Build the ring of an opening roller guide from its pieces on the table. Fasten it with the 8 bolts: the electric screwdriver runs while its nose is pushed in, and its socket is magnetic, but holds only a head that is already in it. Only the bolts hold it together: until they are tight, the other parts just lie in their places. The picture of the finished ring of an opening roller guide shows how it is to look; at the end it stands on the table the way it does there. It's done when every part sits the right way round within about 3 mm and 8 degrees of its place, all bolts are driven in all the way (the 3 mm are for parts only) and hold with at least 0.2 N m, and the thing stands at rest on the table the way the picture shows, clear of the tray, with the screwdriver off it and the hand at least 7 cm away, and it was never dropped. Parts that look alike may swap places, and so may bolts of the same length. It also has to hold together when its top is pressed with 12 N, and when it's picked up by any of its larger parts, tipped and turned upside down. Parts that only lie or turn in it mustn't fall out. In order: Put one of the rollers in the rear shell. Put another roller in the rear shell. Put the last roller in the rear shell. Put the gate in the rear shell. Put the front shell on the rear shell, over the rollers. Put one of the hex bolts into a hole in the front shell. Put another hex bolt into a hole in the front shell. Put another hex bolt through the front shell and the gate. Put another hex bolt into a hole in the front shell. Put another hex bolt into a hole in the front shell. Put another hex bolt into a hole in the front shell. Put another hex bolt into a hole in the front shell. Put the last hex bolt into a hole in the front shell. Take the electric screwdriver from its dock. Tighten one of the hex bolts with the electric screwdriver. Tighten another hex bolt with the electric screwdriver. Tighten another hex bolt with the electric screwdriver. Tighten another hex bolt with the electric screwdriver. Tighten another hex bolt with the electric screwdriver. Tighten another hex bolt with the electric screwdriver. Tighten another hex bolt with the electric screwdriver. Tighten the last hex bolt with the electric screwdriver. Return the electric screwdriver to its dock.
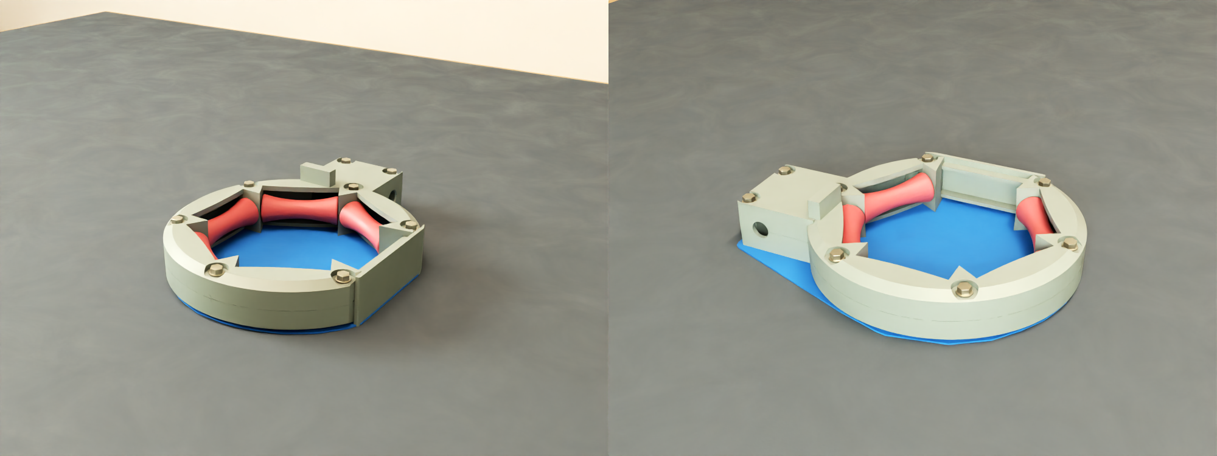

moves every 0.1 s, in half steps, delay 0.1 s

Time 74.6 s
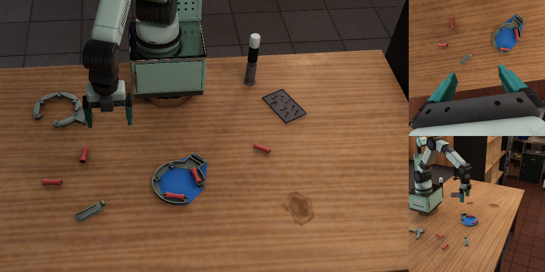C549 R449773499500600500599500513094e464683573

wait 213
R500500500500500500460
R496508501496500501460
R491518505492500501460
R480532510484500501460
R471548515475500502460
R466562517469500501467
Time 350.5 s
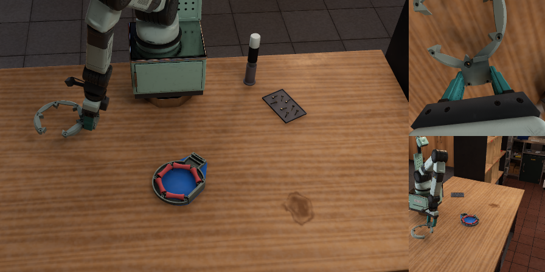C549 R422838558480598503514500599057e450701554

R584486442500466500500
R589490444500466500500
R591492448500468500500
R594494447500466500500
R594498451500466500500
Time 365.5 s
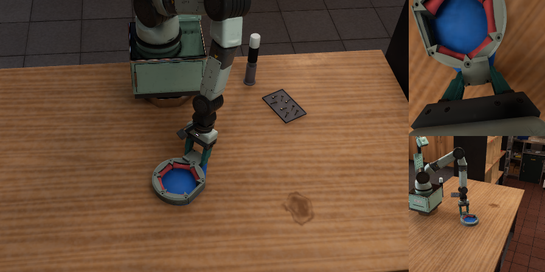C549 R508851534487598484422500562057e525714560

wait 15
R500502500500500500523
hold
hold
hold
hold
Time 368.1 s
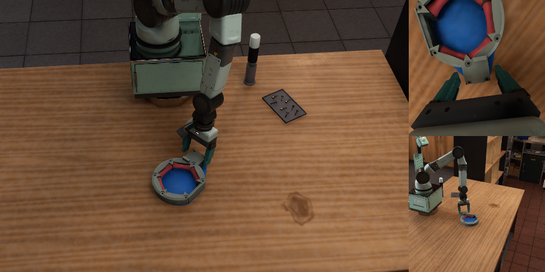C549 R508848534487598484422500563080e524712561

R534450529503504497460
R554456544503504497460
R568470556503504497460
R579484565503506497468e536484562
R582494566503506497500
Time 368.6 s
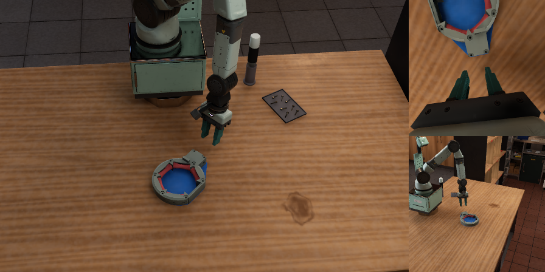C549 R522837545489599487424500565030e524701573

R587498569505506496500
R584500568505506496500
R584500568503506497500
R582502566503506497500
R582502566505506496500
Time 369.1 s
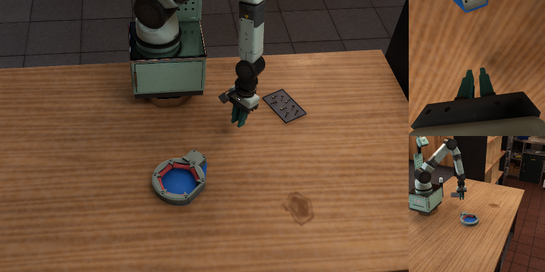C549 R545837563491599490428500570017e535701588

R585500570505506494500
R585498570505506494500
R584500568505506496500e528514554
R587500569503506497500
R586500567503506497500
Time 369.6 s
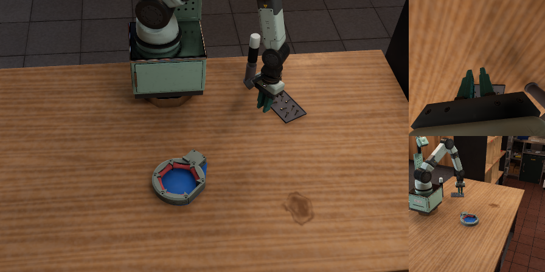C549 R568837582495600495433500574017e542703602

R586502565505506494500
R584502566505506494500
R582504568503506497500
R580512567503506497500
R577520564505506494500
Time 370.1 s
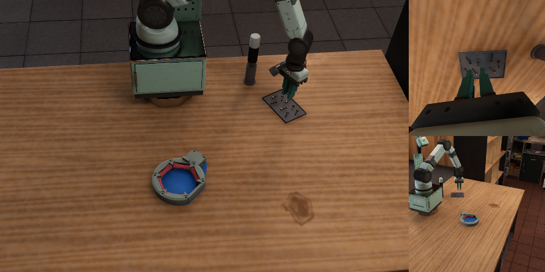C549 R591838600498600498437500578017e549710614

R561532548
R544542534501502497500
R523538518501502497500
R509528508
R502514499
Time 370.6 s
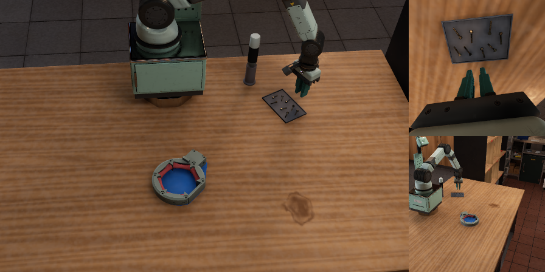C549 R604847610500600500440500580017e556722620

R500506500
R500500500500500500500
hold
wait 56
R500496500
R500488500
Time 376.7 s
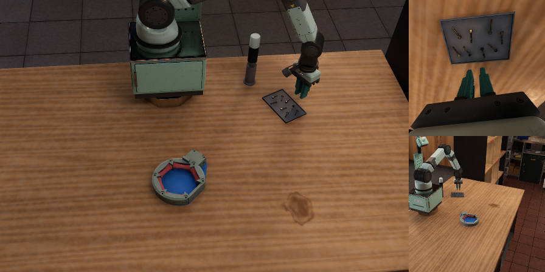C549 R604848610500600500440500580017e557723620

R497478497503502497500
R492468494506502492500
R486464490510504484500
R482470489514506479500
R476480484517508474500
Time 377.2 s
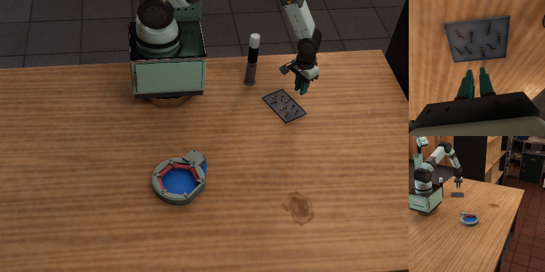C549 R602841609507600504441501581017e553715615

R473488481518508471500
R470494478518508471500
R470498478518508471500
R471504480520508471500
R472510477520508471500
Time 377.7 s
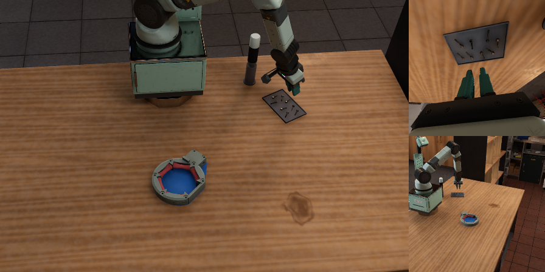C549 R595838604533593518447502585017e540711583

R479516479518508471500
R484524484518506471500e420608366
R488530487517506476500
R493532490511506482500
R494536494507504489500
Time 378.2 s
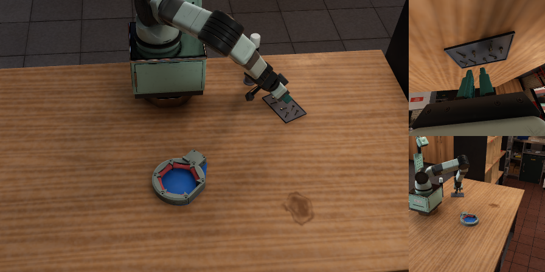C549 R589843599557577529454501589017e520734546

R495534497
R496526501
R498516501
R500508500
hold
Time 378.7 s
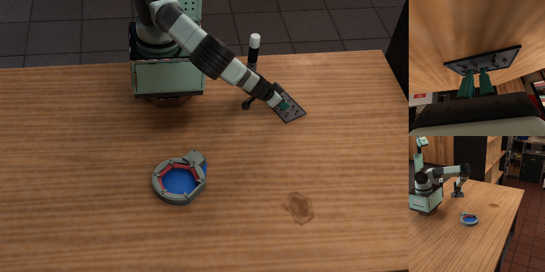C549 R589850599561573530455500589017e517746540

hold
hold
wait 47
R498504501
R498508501
R500510500
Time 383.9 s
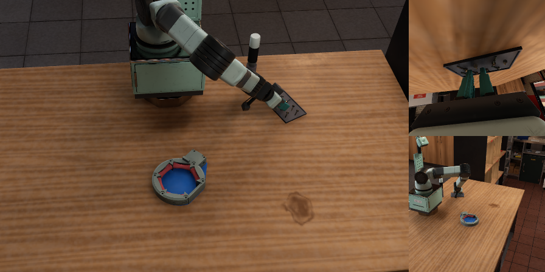C549 R588851599561573530455500589017e517747540

R500510500e494518494
R500508500
R502506499
R500506500
R499506498
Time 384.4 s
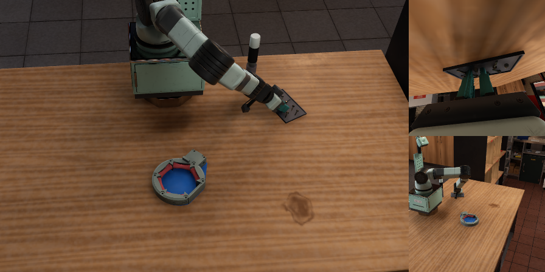C549 R589853599561573530455500589017e516750539

R500500500
R500500500500500500500
hold
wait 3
R499500498500500500483
hold
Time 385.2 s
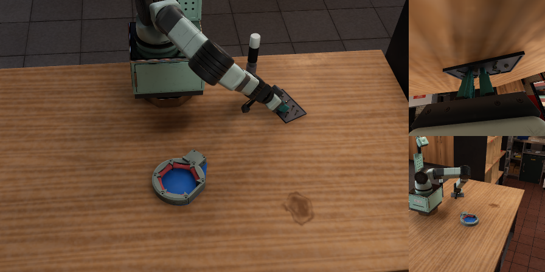C549 R589854599561573531455500589017e516751539

R498500501
hold
R500500500
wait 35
R500498500
R499492498
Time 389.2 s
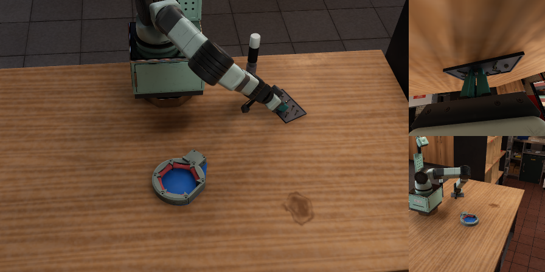C549 R588853599561573531455500589008e516751539

R497482497
R491468490496500508500
R483458485494500514500
R469454474490500522500
R457458463488502527500
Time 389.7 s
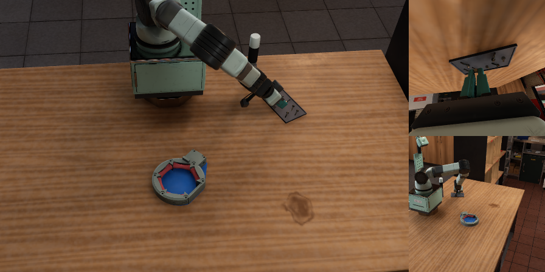C549 R585846596556578528455500589008e517739542

R449468453485502532500
R444480449486502534500
R440484443486502534500
R438490444486502534500
R438494442484502535500
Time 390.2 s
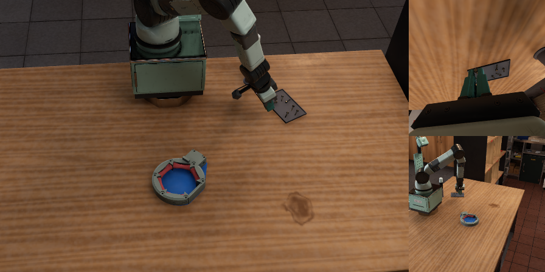C549 R570839583531594516457498590008e522710561

R435496441484502535500
R436498443483502533500
R433500441484502535500
R436502443484502535500
R437502440484500535500
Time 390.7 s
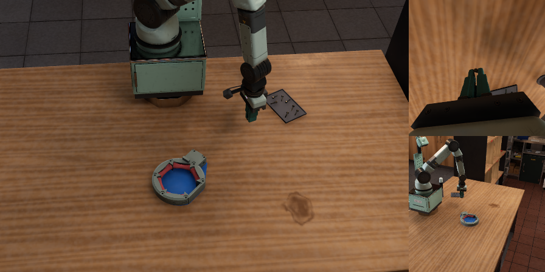C549 R553838567501600502460498591008e531702581

R437500440484500535500e549524556
R436498438484502535500
R434498439484502535500
R435498441484502535500
R435498441484502535500
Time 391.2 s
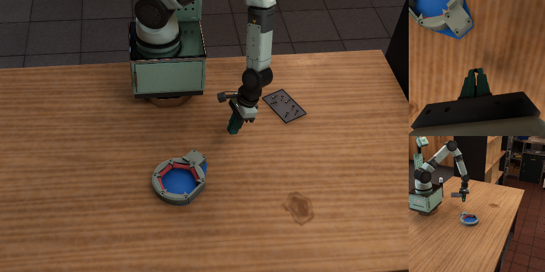C549 R536837551470595489462499592008e543708593

R438498444483500533500
R439500446485500532500
R443504447486502530500
R455516458488502523500
R471526474492500515500e526558502
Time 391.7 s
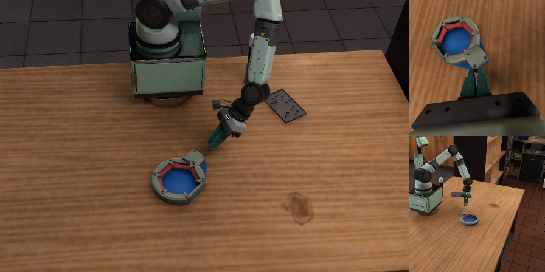C549 R520838537445580478464500593008e553722596

R483528486
R494526495
R500518500500500500500
R500510500
hold
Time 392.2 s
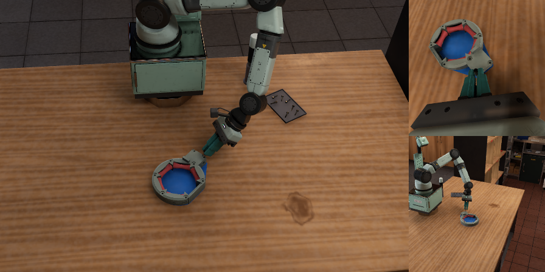C549 R517844534441577476463501593008e557732596

hold
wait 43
R500502500
R498504501
R499506503
R499506503
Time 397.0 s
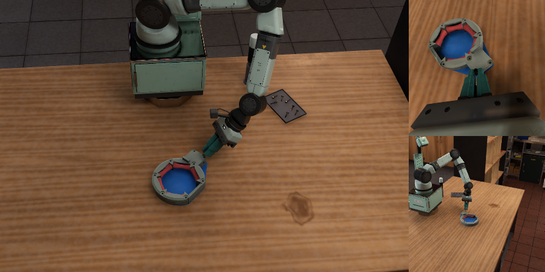C549 R516845534441577476463501593008e557733595

R500506500
R500506500
R500506500
R500508500
R500508500
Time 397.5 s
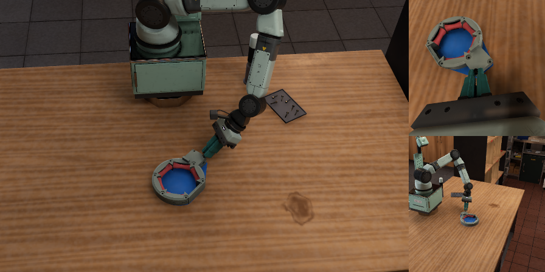C549 R516846535441577476463501593008e557734595

R500508500
hold
hold
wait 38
R500500500500500500514
R500500500500500500507
